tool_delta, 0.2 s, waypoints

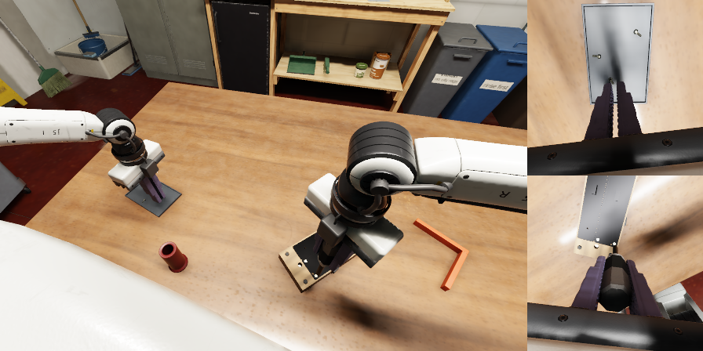R 121 434 167, 0 100 0, 60 -1 -80, 30. L -311 567 394, 0 100 0, 39 -1 92, 7. Base. Head 23 50. Camera 600, 0 77 64, 100 0 0

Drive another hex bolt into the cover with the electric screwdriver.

R500500499500500500490 L500499501500500472502 E500500
